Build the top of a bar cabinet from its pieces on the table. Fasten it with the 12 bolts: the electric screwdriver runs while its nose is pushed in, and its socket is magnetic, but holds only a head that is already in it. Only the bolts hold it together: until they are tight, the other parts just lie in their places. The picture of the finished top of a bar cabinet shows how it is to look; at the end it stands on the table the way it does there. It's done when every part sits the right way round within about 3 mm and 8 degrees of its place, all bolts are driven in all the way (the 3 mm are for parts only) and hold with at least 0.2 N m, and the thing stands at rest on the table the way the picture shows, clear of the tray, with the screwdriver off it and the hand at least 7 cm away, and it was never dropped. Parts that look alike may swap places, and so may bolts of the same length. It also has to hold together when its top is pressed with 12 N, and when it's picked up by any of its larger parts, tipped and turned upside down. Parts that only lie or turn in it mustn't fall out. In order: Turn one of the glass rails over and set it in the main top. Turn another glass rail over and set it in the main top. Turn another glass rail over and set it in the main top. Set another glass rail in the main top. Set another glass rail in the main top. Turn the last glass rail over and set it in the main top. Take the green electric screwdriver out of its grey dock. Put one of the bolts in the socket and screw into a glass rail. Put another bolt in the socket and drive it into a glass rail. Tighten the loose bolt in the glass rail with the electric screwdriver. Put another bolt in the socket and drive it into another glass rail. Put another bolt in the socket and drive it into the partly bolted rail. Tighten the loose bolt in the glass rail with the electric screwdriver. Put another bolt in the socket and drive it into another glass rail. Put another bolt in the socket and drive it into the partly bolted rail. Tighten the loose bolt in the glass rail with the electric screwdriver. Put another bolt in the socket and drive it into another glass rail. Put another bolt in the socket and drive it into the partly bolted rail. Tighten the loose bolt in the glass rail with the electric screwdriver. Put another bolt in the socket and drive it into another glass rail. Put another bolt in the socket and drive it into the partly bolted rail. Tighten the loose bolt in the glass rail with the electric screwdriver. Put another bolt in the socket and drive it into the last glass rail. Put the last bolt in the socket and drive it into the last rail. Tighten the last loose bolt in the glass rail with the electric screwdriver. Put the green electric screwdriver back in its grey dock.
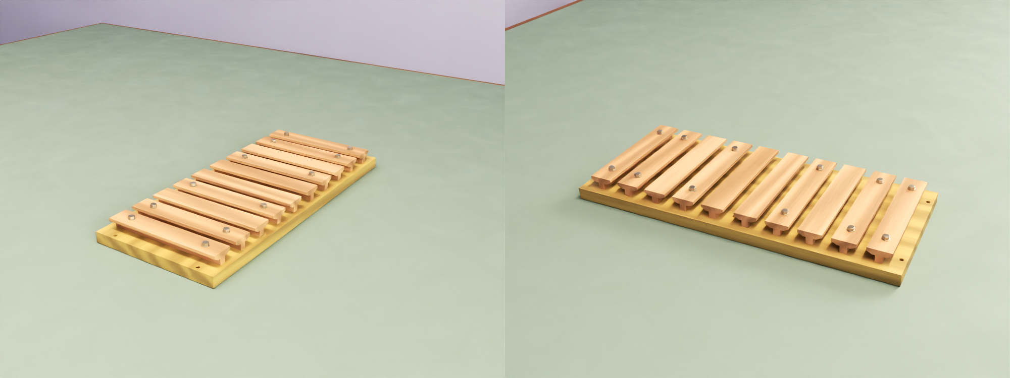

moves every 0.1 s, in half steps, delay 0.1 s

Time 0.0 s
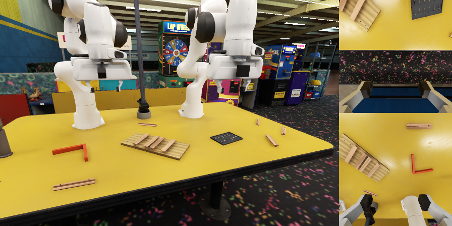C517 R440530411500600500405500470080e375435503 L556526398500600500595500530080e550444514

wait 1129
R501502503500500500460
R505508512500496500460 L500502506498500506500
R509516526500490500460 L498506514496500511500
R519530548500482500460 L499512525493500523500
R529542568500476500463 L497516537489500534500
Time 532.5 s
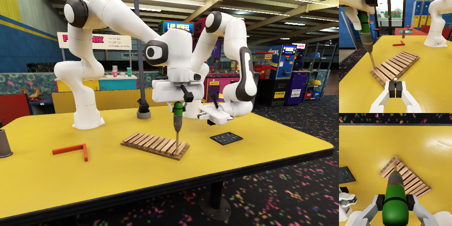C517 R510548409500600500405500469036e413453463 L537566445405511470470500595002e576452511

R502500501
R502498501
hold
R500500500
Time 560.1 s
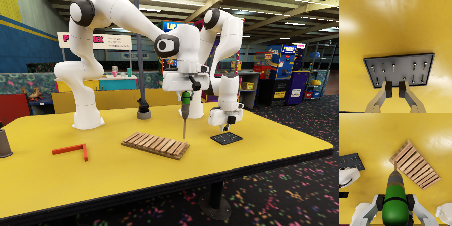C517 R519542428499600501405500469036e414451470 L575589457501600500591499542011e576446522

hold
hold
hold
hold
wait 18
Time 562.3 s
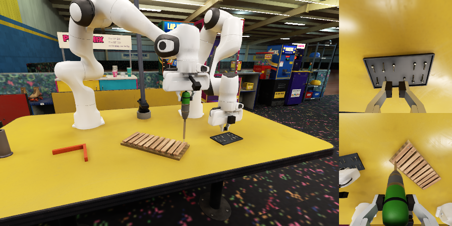C517 R519542428499600501405500469036e414451470 L575589457501600500591499542011e576446522

hold
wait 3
R501502503
R503504503
R501508503
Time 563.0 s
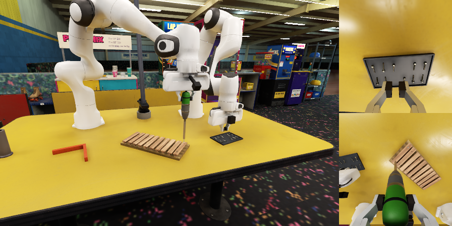C517 R519542428499600501405500469036e414451470 L575589457501600500591499542011e576446522

R500508500
R500506500501500498500
hold
hold
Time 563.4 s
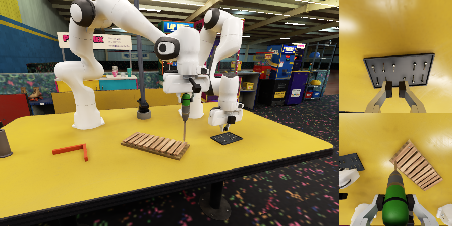C517 R519544429500600501405500469036e415451469 L575589457501600500591499542011e576446522

hold
hold
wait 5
R499502502
R497508501
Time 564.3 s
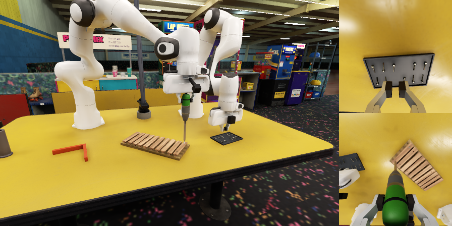C517 R519544429500600501405500469036e414451469 L575589457501600500591499542011e576446522

R498510499
R498508499
R500504500
hold
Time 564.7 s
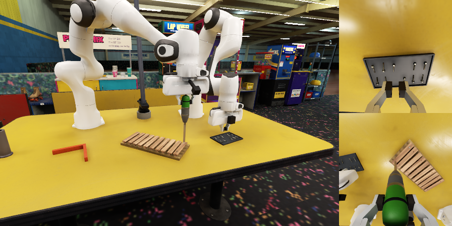C517 R519546429500600501405500469036e415451469 L575589457501600500591499542011e576446522

R500500500
hold
hold
hold
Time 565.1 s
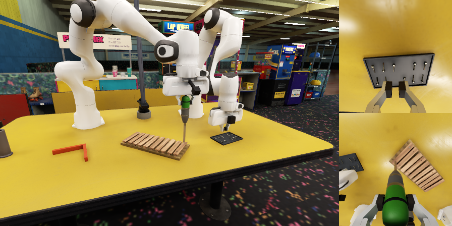C517 R519546429500600501405500469036e415452469 L575589457501600500591499542011e576446522

hold
hold
hold
hold
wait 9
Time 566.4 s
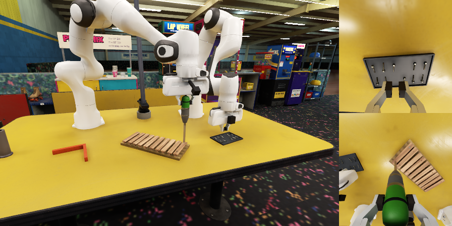C517 R519546429500600501405501469036e415451469 L575589457501600500591499542011e576446522

hold
hold
hold
hold
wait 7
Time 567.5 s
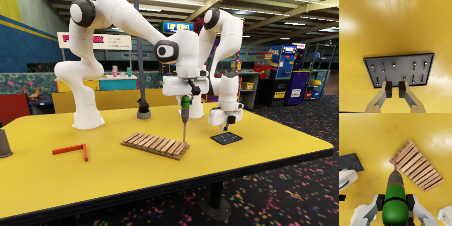C517 R519546429500600501405501469036e415451469 L575589457501600500591499542011e576446522

R499500502
hold
R499500502
R497500501
R496500501
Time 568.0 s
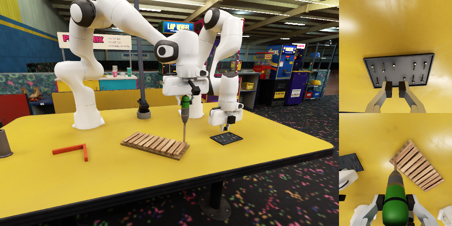C517 R519546429500600501405500469036e415451469 L575589457501600500591499542011e576446522

R496502499
R499500496
R502502494
R503500497
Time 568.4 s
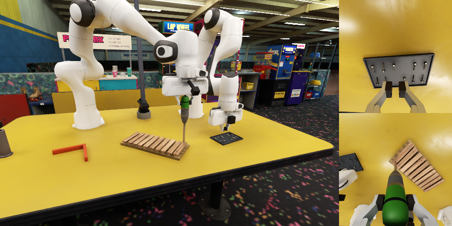C517 R519547428501600501405501469036e415451469 L575589457501600500591499542011e576446522

R504500501
hold
R499500502
hold
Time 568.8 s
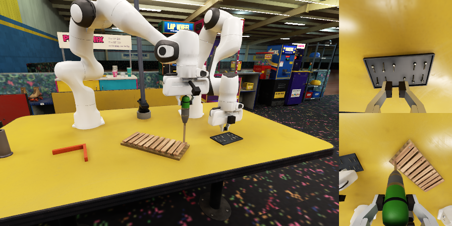C517 R519547429500600501405500469036e415452469 L575589457501600500591499542011e576446522

hold
hold
hold
hold
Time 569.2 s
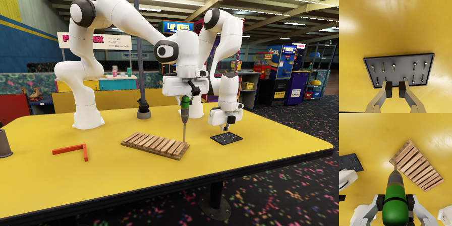C517 R519547429500600501405500469036e415451469 L575589457501600500591499542011e576446522

hold
hold
hold
hold
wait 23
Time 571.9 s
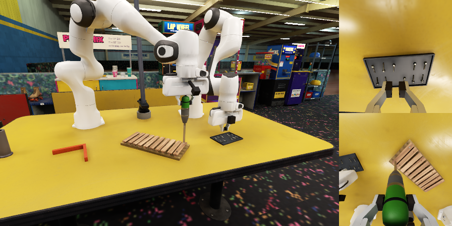C517 R519547429500600501405500469036e415451469 L575589457501600500591499542011e576446522

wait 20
L501504498
L499514496500502500500
L497526495
L495538496500504500500
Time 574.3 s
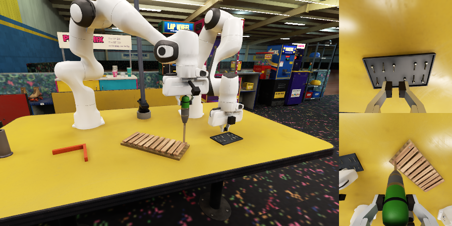C517 R519547429500600501405500469036e415451469 L575591456501600500591499541011e578449520

L497542497500504500500
L498534499
L500520500500502500500
L500508500
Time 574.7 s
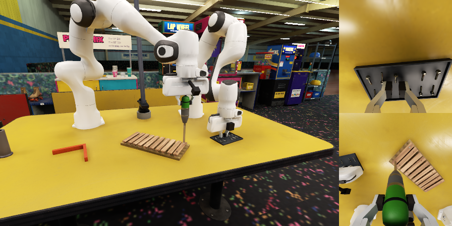C517 R519547429500600501405500469036e415451469 L574598455501600500592499540011e581453514

hold
hold
L500500500500500500496
hold
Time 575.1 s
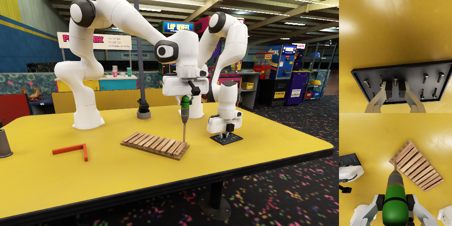C517 R519547429500600501405501469036e415451469 L574599455501600500592499539011e581454513

hold
hold
hold
L497500501
L497498503
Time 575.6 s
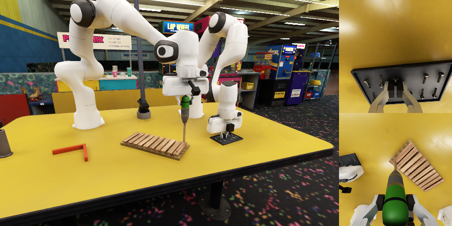C517 R519547429500600501405500469036e415451469 L574599455501600500592499539004e581454513

L496498505
L498500506
hold
L499500502
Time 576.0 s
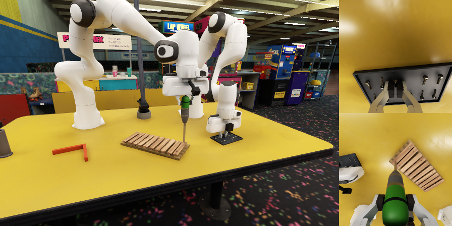C517 R519547429500600501405500469036e415451469 L574599456501600500592499539004e581453514

hold
L500502500
hold
hold
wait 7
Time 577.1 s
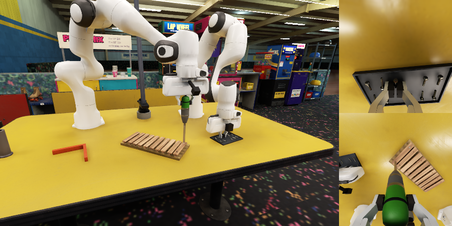C517 R519547429500600501405500469036e415451469 L573599457501600500592499539004e581453514

hold
hold
hold
hold
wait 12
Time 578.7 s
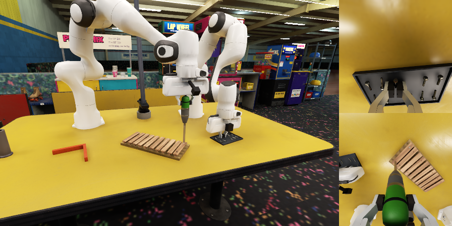C517 R519547429500600501405500469036e415451469 L573599457501600500592499539004e581453514

hold
hold
hold
hold
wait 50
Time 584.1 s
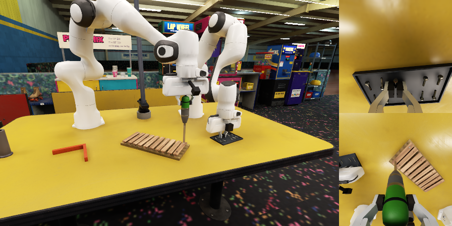C517 R519547429500600501405500469036e415451469 L573599457501600500592499539004e581453514

hold
hold
hold
hold
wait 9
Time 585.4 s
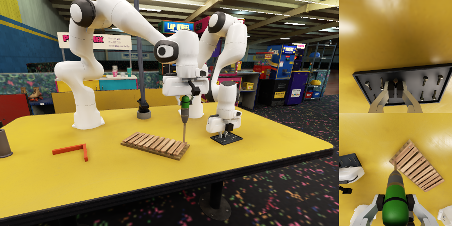C517 R519547429500600501405500469036e415451469 L573599457501600500592499539004e581453514

hold
hold
hold
hold
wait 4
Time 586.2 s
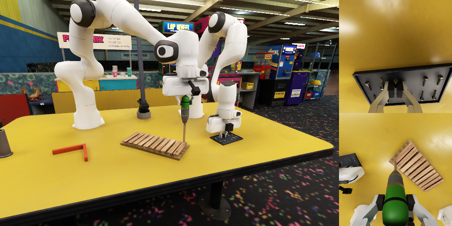C517 R519547429500600501405500469036e415451469 L573599457501600500592499539004e581453514

hold
hold
hold
hold
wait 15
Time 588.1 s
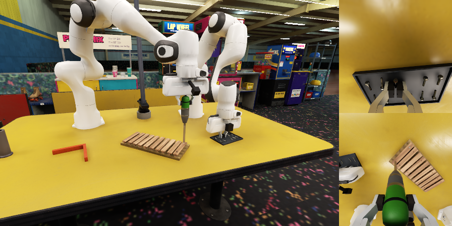C517 R519547429500600501405500469036e415451469 L573599457501600500592499539004e581453514

hold
hold
hold
hold
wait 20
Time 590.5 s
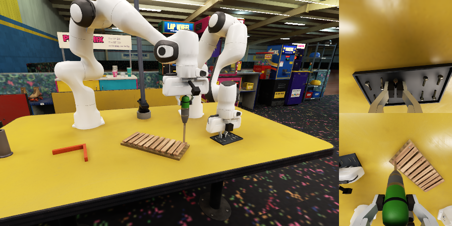C517 R519547429500600501405500469036e415451469 L573599457501600500592499539004e581453514

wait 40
R500502500
R500504500
R500506500
R499510502
R499512502
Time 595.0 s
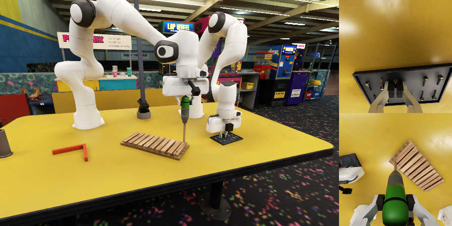C517 R519547429500600501405500469036e415452469 L573599457501600500592499539004e581453514

R500510500
R500510500
hold
R500508500
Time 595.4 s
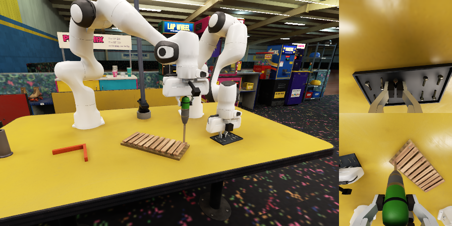C517 R519547429500600501405500469036e415452469 L573599457501600500592499539004e581453514

hold
hold
R498510499
hold
